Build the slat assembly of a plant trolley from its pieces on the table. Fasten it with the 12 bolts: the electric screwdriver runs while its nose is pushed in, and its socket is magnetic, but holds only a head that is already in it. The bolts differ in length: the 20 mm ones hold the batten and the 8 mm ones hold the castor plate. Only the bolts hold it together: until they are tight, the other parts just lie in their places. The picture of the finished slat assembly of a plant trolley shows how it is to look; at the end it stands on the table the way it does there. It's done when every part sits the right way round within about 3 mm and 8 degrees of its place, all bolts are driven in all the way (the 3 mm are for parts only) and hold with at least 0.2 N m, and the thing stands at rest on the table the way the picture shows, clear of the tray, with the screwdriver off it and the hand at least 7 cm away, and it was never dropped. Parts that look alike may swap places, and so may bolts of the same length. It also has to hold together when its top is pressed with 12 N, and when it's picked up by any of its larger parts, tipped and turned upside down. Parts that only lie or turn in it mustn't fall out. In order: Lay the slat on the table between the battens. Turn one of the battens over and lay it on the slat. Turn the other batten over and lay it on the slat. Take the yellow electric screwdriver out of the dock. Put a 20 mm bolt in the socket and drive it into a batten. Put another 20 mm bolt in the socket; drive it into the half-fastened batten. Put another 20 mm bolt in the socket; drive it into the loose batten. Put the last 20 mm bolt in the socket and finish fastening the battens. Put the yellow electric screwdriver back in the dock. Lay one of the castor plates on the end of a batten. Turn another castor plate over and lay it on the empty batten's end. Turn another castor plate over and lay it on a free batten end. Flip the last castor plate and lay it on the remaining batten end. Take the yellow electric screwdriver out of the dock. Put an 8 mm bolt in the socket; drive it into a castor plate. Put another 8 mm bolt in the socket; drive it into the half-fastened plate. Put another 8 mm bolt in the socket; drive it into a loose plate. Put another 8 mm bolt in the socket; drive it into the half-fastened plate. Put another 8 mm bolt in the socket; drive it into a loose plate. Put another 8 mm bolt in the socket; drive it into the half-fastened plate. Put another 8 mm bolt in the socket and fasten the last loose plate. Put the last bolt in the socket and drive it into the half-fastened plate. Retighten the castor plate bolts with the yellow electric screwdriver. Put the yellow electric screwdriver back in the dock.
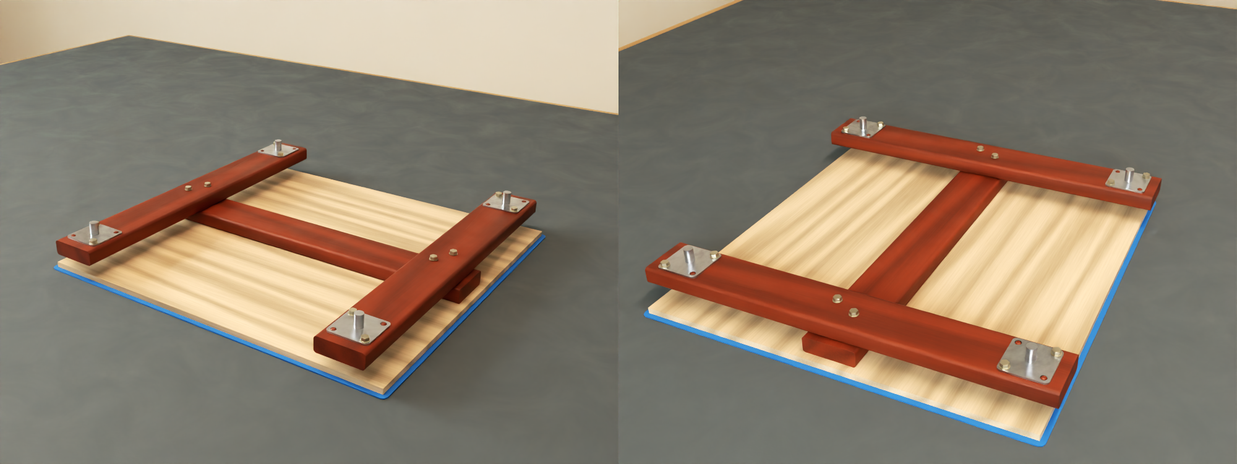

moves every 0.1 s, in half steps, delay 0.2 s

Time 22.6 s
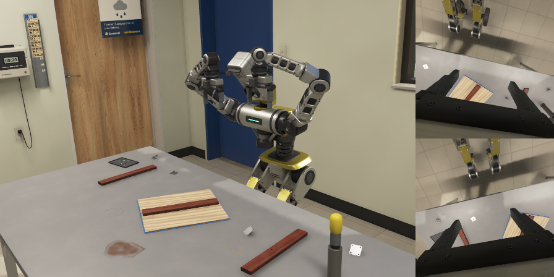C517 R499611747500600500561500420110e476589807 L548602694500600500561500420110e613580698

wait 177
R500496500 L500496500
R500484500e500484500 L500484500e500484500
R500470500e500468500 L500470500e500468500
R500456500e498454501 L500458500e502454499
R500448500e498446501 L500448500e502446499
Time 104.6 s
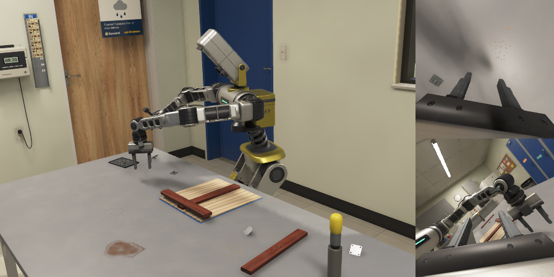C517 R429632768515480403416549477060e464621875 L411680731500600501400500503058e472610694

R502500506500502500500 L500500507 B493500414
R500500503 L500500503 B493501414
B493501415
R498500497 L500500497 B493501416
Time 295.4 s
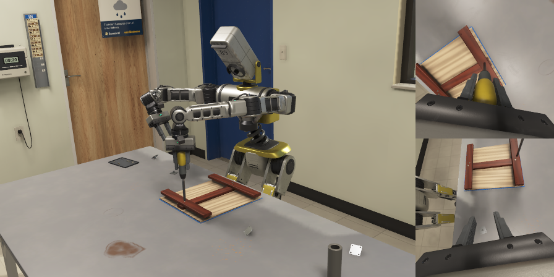C517 R444645734543582461432500426040e430609827 L464651644500600498401500513034e534596664

hold
hold
hold
hold
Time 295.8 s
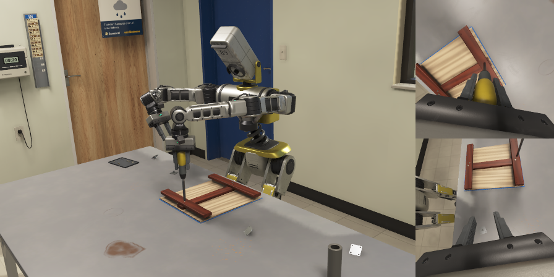C517 R444645734543582461432500426040e430609827 L464651644500600498401500513034e534596664

hold
hold
hold
hold
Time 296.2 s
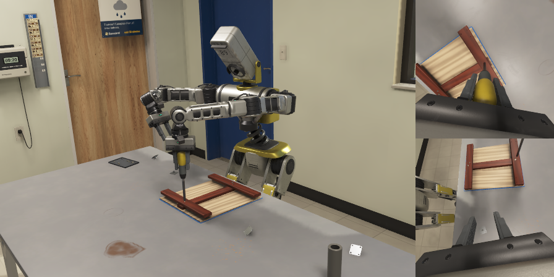C517 R444645734543582461432500426040e430609827 L464651644500600498401500513034e534596664

hold
hold
hold
hold
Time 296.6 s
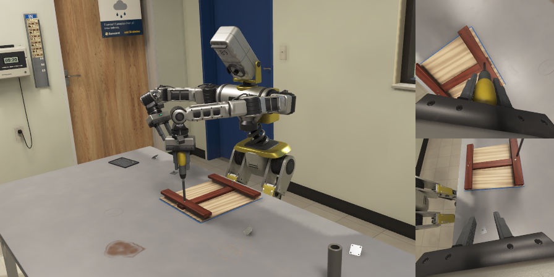C517 R444645734543582461432500426040e430609827 L464651644500600498401500513034e534596664

L499508498
hold
L500510500
hold
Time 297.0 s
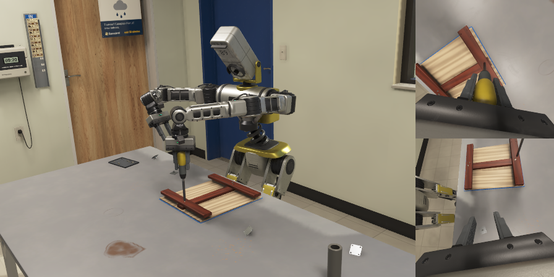C517 R444645734543582461432500426040e430609827 L464651644500600499401500513034e534596664

hold
hold
hold
hold
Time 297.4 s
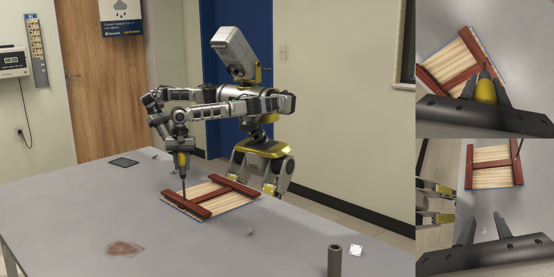C517 R444645734543582461432500426040e430609827 L465651644500600498401500513034e534596664

hold
hold
L500510500
hold
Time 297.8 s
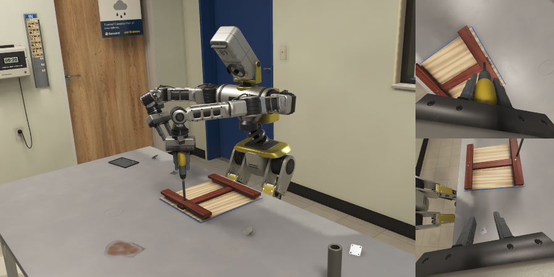C517 R444645734543582461432500426040e430609827 L465651644500600498401500513034e534596664

hold
hold
hold
hold
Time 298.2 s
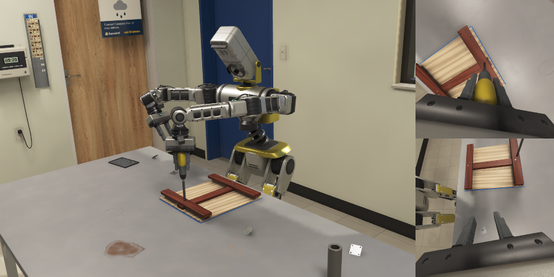C517 R444645734543582461432500426040e430609827 L465652644500600498401500513034e534596664

hold
hold
hold
hold
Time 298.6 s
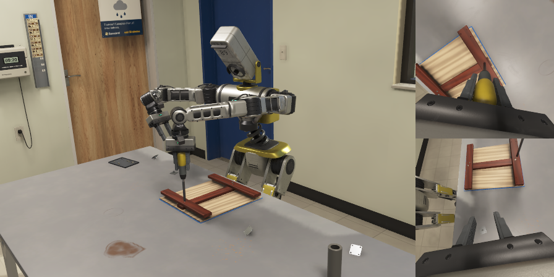C517 R444645734543582461432500426040e430609827 L465652644500600498401500513034e534596664

L497508500
hold
L499508498
hold
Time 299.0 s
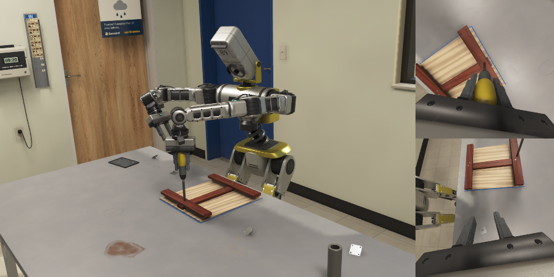C517 R445645734543582461432500426040e430609827 L464652644500600498401500513034e534596664

L499510498
hold
hold
hold
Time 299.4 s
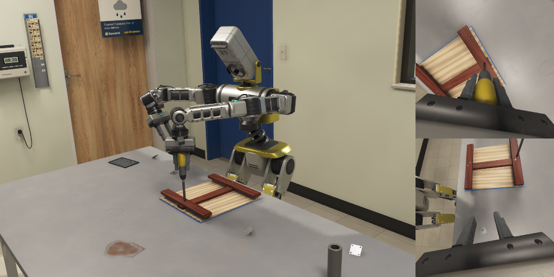C517 R445645734543582461432500426040e430609827 L464652644500600499401500513034e534596664

L500510500
hold
hold
hold
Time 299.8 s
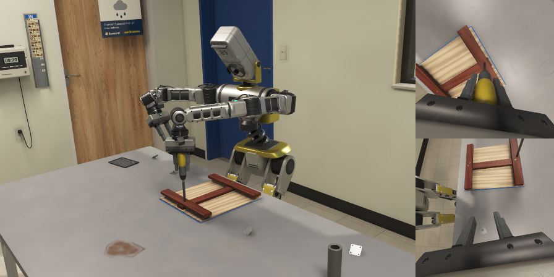C517 R444645734543582461432500426040e430609827 L464652644500600498401500513034e534596664

hold
hold
hold
hold
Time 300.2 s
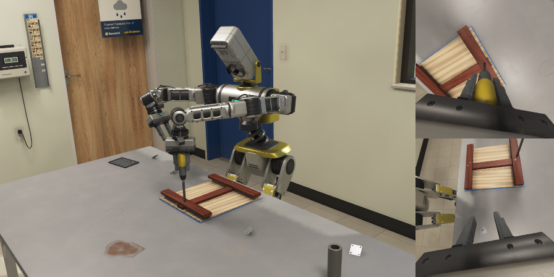C517 R444645734543582461432500426040e430609827 L464652644500600498401500513034e534596664

hold
hold
hold
hold
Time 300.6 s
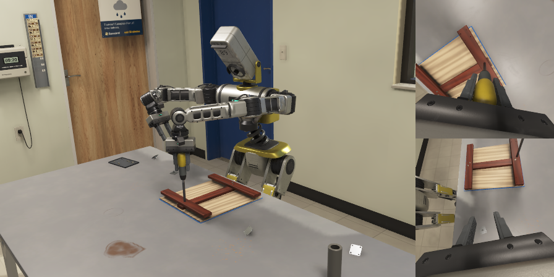C517 R444645734543582461432500426040e430609827 L464652644500600498401500513034e534596664

L499508498
hold
hold
hold
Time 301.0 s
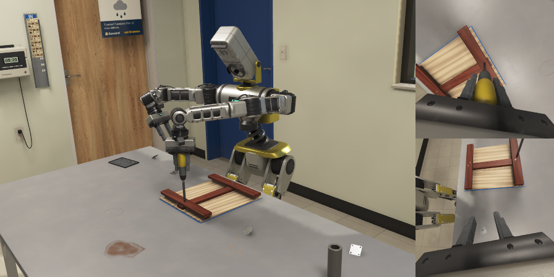C517 R444645734543582461432500426040e430609827 L464652644500600499401500512034e534597664

hold
hold
hold
hold
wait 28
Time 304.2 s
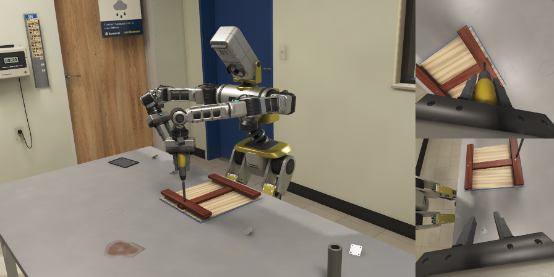C517 R444645734543582461432500426040e430609827 L464652644500600498401500513034e534597664

hold
hold
hold
hold
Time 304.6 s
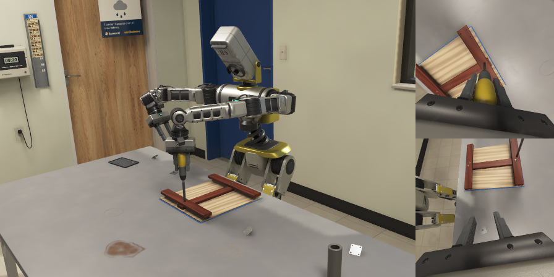C517 R444645734543582461432500426040e430609827 L464652644500600498401500513034e534597664

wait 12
R500504500501500502505 L498506501
R504514502505498506500 L498500501
R507530507508496511500 L498494501
R512554513515494521500e496498491 L500492500
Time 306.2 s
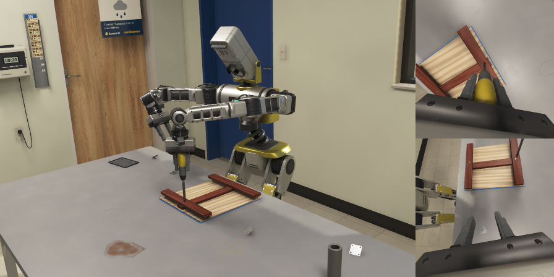C517 R445646734542582462432500426045e430609826 L464652644500600498401500513034e534597664

R517574520521492529506 L500486500
R518584524525488534500 L500482500
R518590529526488536505 L500478500
R517592527527488534500 L500472500
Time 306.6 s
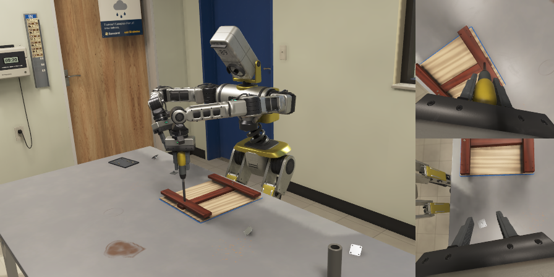C517 R447658737529592474437498423051e429609824 L464651644500600498401500513034e534596664

R518588524526488533500 L500466500
R512580521522490526500e488522449 L500468500
R508570514516494518500 L500478500e497488507
R502550506507496510500e498518477 L501488502
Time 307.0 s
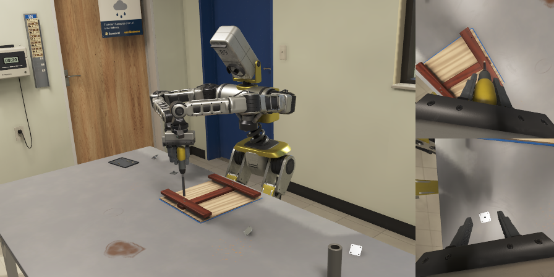C517 R451678743507600495444499417056e427614815 L464645644500600498401500513034e534593665

R502532503502498503505
hold
hold
R500500500500500500497 L500498500
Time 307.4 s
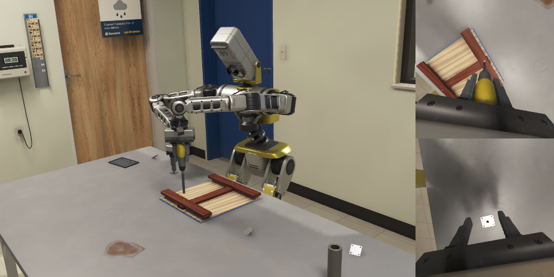C517 R452687744500600500446500416061e426618810 L464643644500600498401500513034e534592665

hold
hold
hold
hold
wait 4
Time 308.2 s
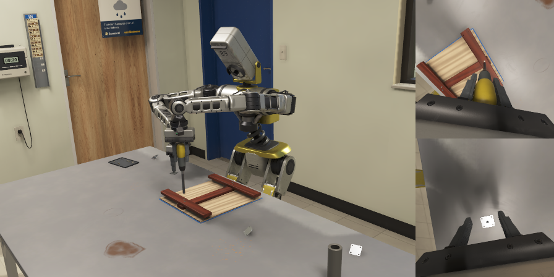C517 R452687744500600500446500416058e426618810 L464643644500600498401500513034e534592666

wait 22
R495498504500500500487
R486498508
R475500513500502500475
R467506519
R471514518
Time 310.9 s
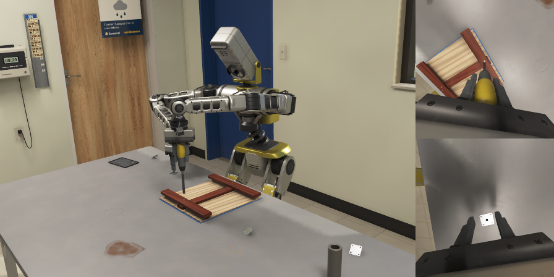C517 R450687745500600500446500416030e426617811 L464643644500600498401500513034e534592666

R483522510
R495524504
R500522500
R501516502498500501503
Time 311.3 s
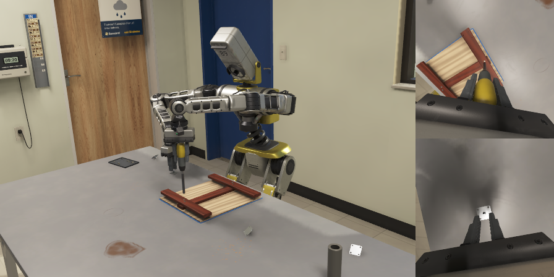C517 R445690748501600500446501416020e427617816 L464643644500600498401500513034e534592666

R501508502
R500502500500500500495
hold
R500500500500500500482
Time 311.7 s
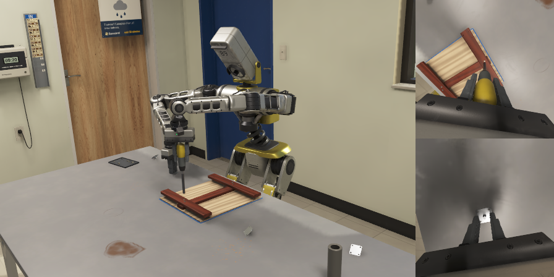C517 R445693748500600500446500416021e427619815 L464643644500600498401500513034e534592666

hold
hold
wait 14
R500496500
R500486500
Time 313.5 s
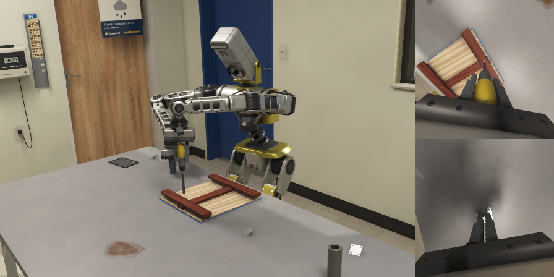C517 R445694748500600500446500416006e427619815 L464643644500600498401500513034e534592666

R502472499
R505460496
R511454495500502500500
R522456486500506500500
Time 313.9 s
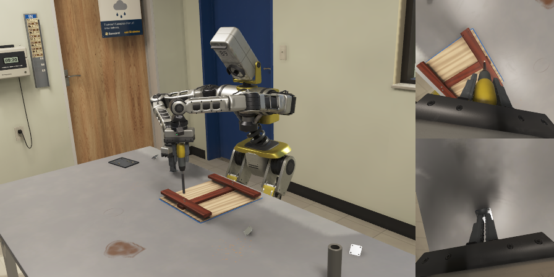C517 R445689748500600500446500416006e427618816 L464643644500600498401500513034e534592666

R538464477500508500500
R559476462500512500500
R575486450500516500500e489506414
R583486447500518500500
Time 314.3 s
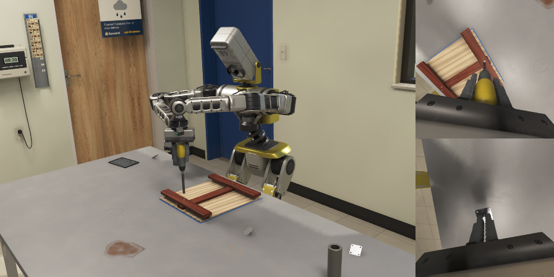C517 R451681744500600500442500419006e426616813 L464643644500600498401500513034e534592666

R583484447500518500500
R583484447499518498500
R581486448500518500500
R582486450500518500500
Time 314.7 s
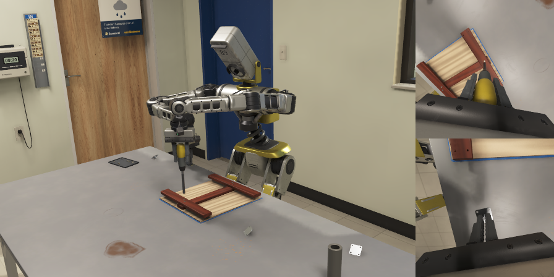C517 R469678733500600500432500427006e425618793 L464643644500600498401500513034e534591665

R578490451499516498500
R562506460499514498500
R546524471500510500500 L500498500
R527530486500506500500
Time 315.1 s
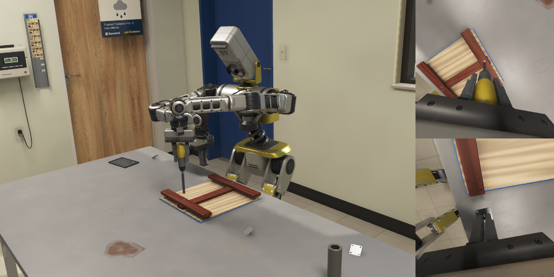C517 R485676722500600500423500436006e429621771 L464643644500600498401500513034e534591665

R511526495e506508491
R502516499
hold
R500500500
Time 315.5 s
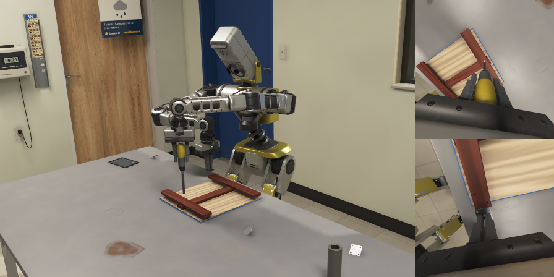C517 R490681720500600500421500439006e433624764 L464643644500600498401500513034e534591665

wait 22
R502500499
R507500493
R511500485
R518502474
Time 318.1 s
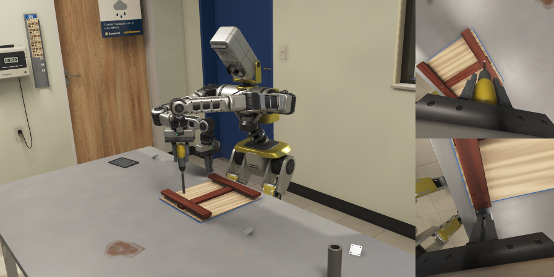C517 R490682719500600500421500439006e433624764 L464643644500600498401500513034e534591665

R523504471502502499500
R520506476
R511508485500500500500
R505510494
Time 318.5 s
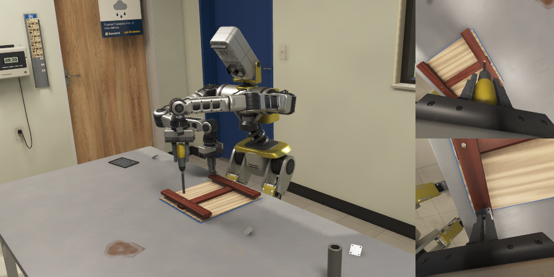C517 R494682714500600501420501440006e437625759 L464643644500600498401500513034e534591665

R502512499
R500510500
R497508500
R498506501
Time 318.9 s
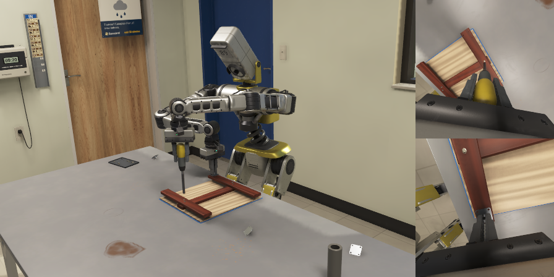C517 R495684713500600501421501439006e438626757 L464643644500600498401500513034e534591665

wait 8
R498502501
R498498501
R500496500
R501496502
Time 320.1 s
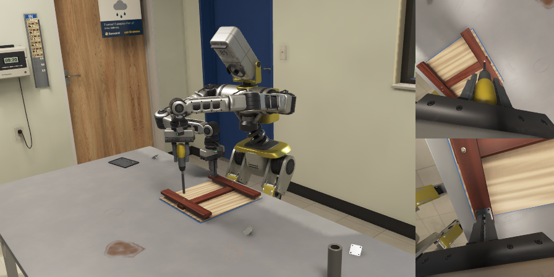C517 R495685713500600500421501439006e438626757 L464643644500600498401500513034e534591665

R503498500
R502502499
R502504499
R501506502
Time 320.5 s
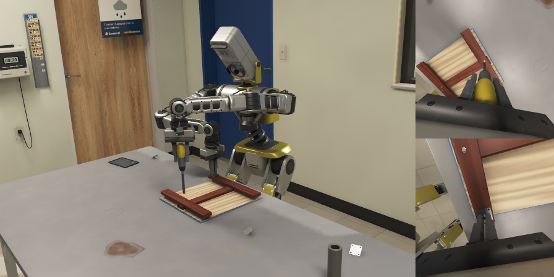C517 R495685713500600501420501439006e438626757 L464643644500600498401500513034e534591665

hold
R500502500
hold
hold
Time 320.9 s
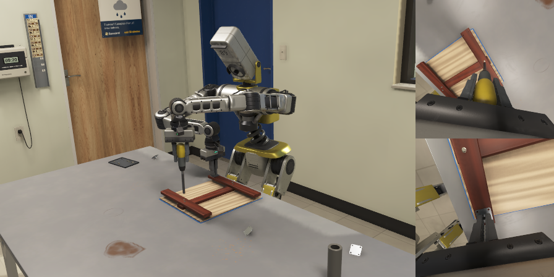C517 R495685713500600501421501439006e438627757 L464643644500600498401500513034e534591665

hold
hold
hold
R500500500500500500524
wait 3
R500498500
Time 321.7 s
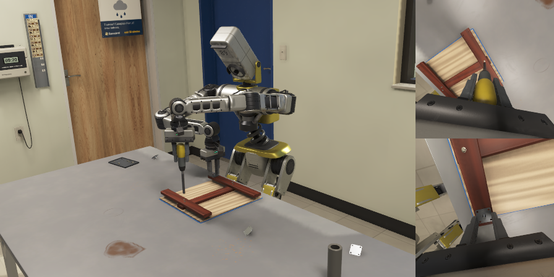C517 R495685713500600501420501439030e439627757 L464643644500600498401500513034e534591665

R500492503
R496482505
R493470507
R491462509
R492466506
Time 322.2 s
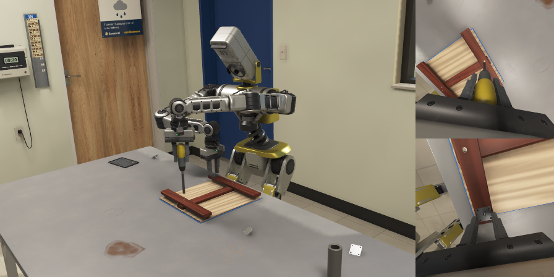C517 R495684713500600501420501439030e438626757 L464643644500600498401500513034e534591665

R495476506
hold
hold
R500500500
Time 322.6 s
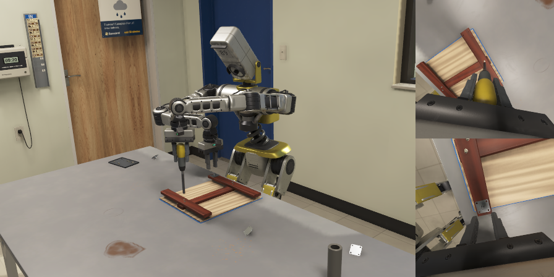C517 R494677715500600500421500439030e436622758 L464643644500600498401500513034e534591665

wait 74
B499500500
R498500501 L498498501 B490500497
R497500502500502500500 L495498504500502500500 B476500493
R497498507 L491496511 B463500490
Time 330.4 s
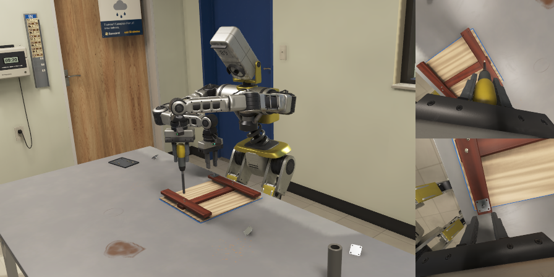C517 R494677715500600501420501439030e436622758 L464643644500600498401500513034e534591666

R499498508500502500500 L492494513498504501500 B461500490
B469500492
R500500497 L501500494500500500500 B486500496
R503502493500498500500 L507500490502496499500
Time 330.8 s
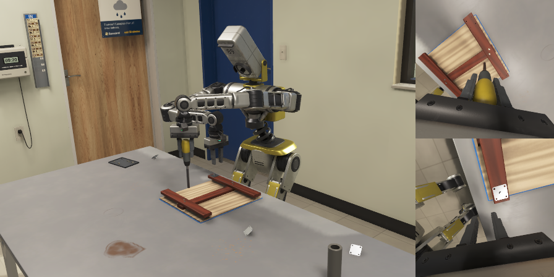C517 R501676728500600501418501443030e444622772 L469643659500600498402500518034e538592677

R501502492 L509502489
R502500496500498500500 L508500494
hold
hold
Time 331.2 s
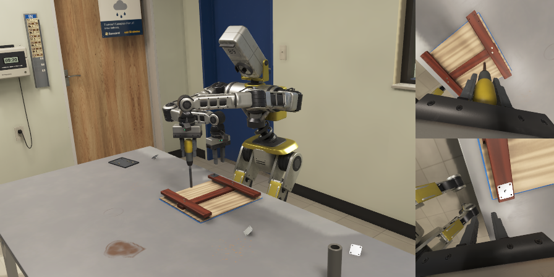C517 R503677729500600501418501442030e447622774 L471643659500600499401500516034e541592678

hold
hold
hold
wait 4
R500500500500500500504
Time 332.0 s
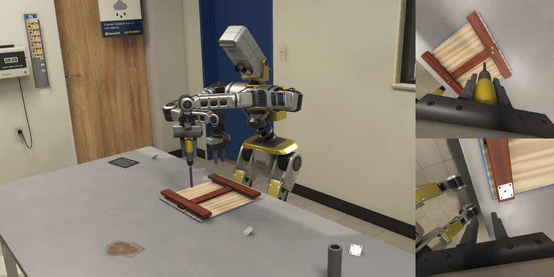C517 R503677729500600501419501442030e447622774 L472643659500600498401500517034e542592678

R493500507500508500500
R483498517500518500500
R465498533500534500500
R448500548500552500500
R436500559500564500500
